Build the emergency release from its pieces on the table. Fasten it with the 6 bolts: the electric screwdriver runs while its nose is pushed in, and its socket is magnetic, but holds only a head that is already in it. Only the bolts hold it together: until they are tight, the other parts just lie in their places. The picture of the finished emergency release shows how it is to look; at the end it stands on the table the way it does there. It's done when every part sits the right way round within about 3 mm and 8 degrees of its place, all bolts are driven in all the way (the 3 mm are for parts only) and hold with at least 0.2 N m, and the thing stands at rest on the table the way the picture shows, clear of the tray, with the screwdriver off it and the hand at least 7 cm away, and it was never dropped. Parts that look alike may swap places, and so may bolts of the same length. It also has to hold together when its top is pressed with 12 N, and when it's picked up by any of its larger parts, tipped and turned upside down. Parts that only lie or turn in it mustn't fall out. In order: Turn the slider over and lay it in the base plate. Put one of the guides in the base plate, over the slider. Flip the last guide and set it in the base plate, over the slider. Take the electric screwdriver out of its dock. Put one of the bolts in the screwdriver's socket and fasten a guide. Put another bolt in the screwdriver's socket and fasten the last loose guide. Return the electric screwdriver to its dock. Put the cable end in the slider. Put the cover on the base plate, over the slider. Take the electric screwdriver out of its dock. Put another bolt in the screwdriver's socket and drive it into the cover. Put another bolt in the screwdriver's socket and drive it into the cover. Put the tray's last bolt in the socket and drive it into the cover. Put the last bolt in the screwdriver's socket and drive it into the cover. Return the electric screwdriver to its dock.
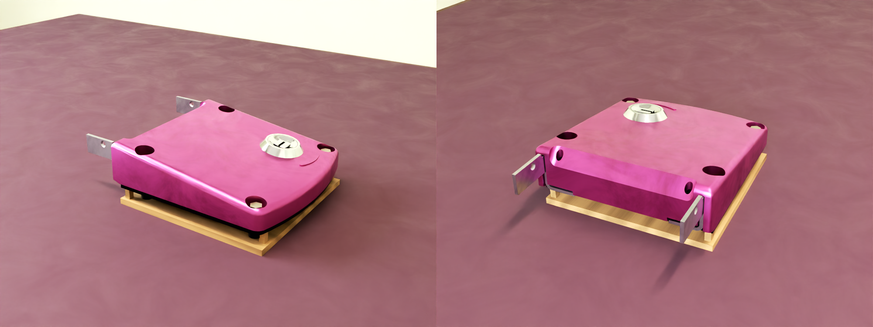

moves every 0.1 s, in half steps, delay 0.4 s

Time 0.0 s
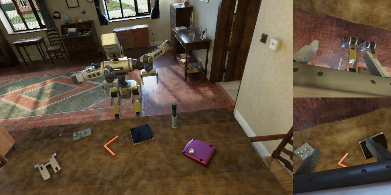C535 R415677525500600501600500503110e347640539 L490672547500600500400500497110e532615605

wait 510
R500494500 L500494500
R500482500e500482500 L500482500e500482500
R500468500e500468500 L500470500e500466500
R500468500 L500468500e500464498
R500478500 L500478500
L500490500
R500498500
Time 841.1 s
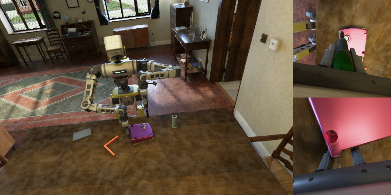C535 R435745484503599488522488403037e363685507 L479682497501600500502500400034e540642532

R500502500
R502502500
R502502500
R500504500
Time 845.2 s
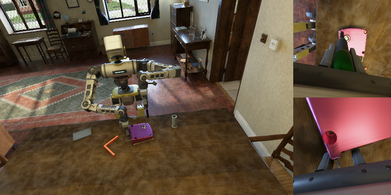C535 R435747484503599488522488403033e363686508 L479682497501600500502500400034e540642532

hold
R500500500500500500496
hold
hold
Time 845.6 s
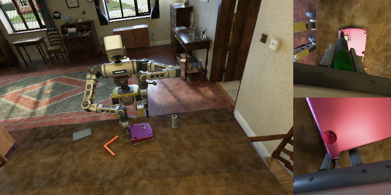C535 R435747484503599489522488403028e363686508 L479682497501600500502500400034e540642532

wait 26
R496498499
R490496500
R482496497
R475498493
R471498493
R468498494
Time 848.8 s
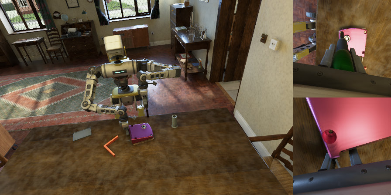C535 R434746484503599489522488403028e363685508 L479682497501600500502500400034e540642532

R469496492
R473496491500498500500
R478498496500494500500
R483498503500486500500
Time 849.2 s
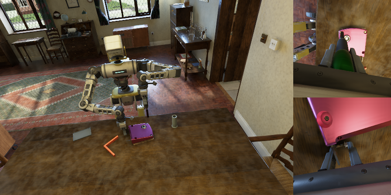C535 R428746483503599488522488403028e357684508 L479682497501600500502500400034e540642532

R488498508500480500500
R492500511500478500500
R494500513500476500500
R494500513500474500500
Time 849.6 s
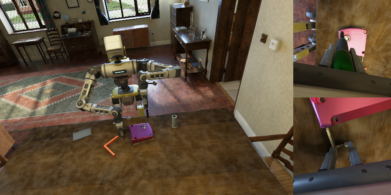C535 R423745482504599489527488404028e352683509 L479682497501600500502500400034e540642532

R492498513502474500500
R492498513502476500500
R492500513500476500500
R492500513500476500500
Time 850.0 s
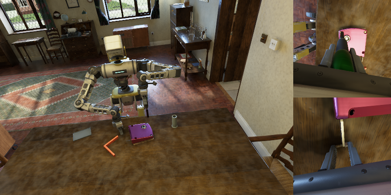C535 R422745484506599489541488410028e350682509 L479682497501600500502500400034e540642532

R492498513500474500500
R494498513500474500500
R494498513500476500500
R492498511500476500500
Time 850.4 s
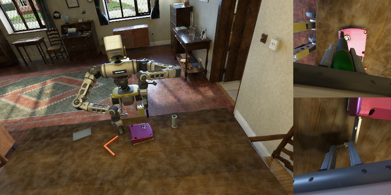C535 R420745487508599491557488419028e347681509 L479682497501600500502500400034e540642532

R492498511500474500500
R492500513500476500500
R491500515500476500500
R491500515500474500500
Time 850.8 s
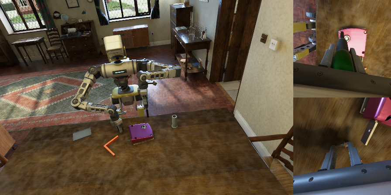C535 R418745490509599492572488431028e344679510 L479682497501600500502500400034e540642532

R492500513500474500500
R492498511500476500500
R492496513500476500500
R491498515500476500500
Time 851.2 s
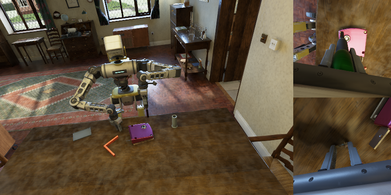C535 R417744493511599494583488446028e341678510 L479682497501600500502500400034e540642532

R489498514500476500500
R491498515500474500500
R492498513500476500500
R492500513500476500500
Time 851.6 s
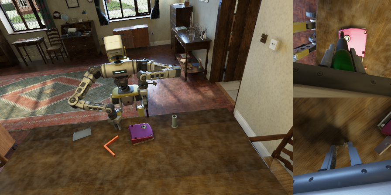C535 R415744495512599496592488462028e339676510 L479682497501600500502500400034e540642532

R494502509500482500500
R497506506500490500500
R500508502
R500510502500498500500
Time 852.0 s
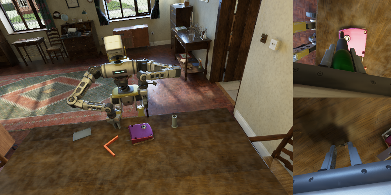C535 R413744498512599498597487480028e337675511 L479682497501600500502500400034e540642532

R500510502
R500510502
R500508500
hold
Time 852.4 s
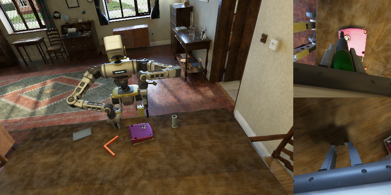C535 R412745499513599499598487487028e336675511 L479682497501600500502500400034e540642532

hold
hold
R500500500
R500500500500500502515
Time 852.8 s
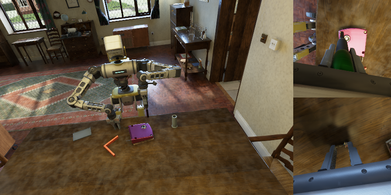C535 R412747499513599499598487487028e336675512 L479682497501600500502500400034e540642532

R500500500500500502503
R498502500500500500504
hold
hold
R500502500
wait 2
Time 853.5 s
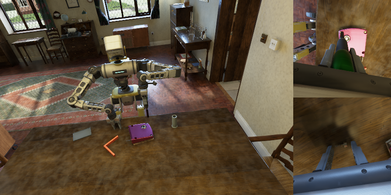C535 R412746499512599499598488487043e336675512 L479682497501600500502500400034e540642532

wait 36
R500488500
R502474500500502500480
R502472498500510500500
R500480498500520500500
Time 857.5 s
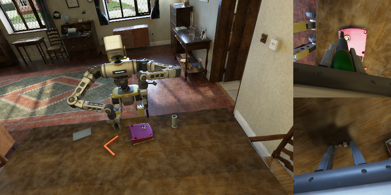C535 R412747499512599499598488487038e336675512 L479682497501600500502500400034e540642532

R498488500502530502500
R498496502504536503500
R500500502504536503500
R500500500502536502500
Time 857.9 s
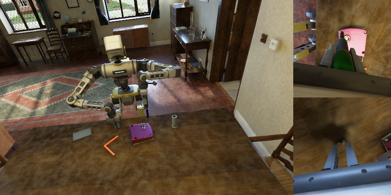C535 R413742499512599499598488482018e336674511 L479682497501600500502500400034e540642532

R498500502502538502500
R497500504502538500500
R498500502502538502500
R498500500504538503500
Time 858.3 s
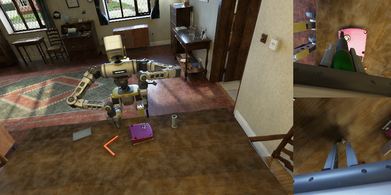C535 R412741499509600497589491455018e337676511 L479682497501600500502500400034e540642532

R500502500504536503500
R500500502502536502500
R500500502502538502500
R500500502502538502500
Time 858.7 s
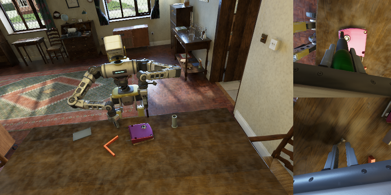C535 R412741500507600497575493434018e337677512 L479682497501600500502500400034e540642532

R500500502502538500500
R500500502504536501500
R497500504504536503500
R497500504502538502500
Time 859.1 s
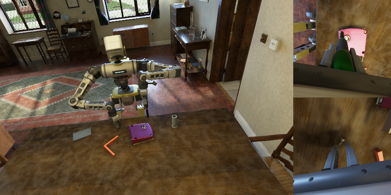C535 R412741500504600497550496414018e338680513 L479682497501600500502500400034e540642532

R497500504502538502500
R500500502504536503500
R500500502504534503500
R500500502502532502500
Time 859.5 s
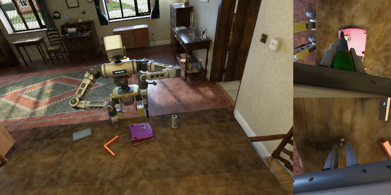C535 R411741501502600498524498403018e339682514 L479682497501600500502500400034e540642532

R500500502502526502500
R500500500500518500500
hold
R498500500500502500500
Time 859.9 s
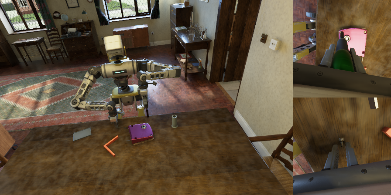C535 R411741501500600500498500400018e340684514 L479682497501600500502500400034e540642532

hold
R500500500
hold
hold
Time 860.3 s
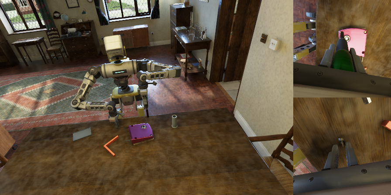C535 R411741501500600501490501400018e340684515 L479682497501600500502500400034e540642532

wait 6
R500502500
R500514498
R498524498
R498524498
R500518500
R502514500
R502512500
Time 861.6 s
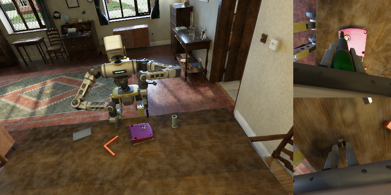C535 R411743501500600501490501400018e341685515 L479682497501600500502500400034e540642532

hold
R500502500
hold
hold
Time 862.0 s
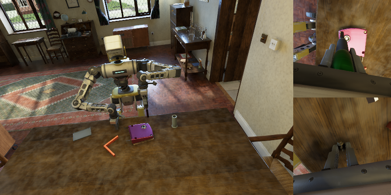C535 R411747501500600501490501400018e341686516 L479682497501600500502500400034e540642532

R500502500500500500495
hold
R500502502500500500496
hold
R500502500500500500497
hold
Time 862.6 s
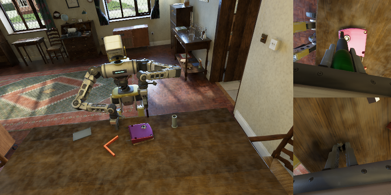C535 R411747501500600500490500400013e341686516 L479682497501600500502500400034e540642532

hold
hold
hold
R500502500500500500505
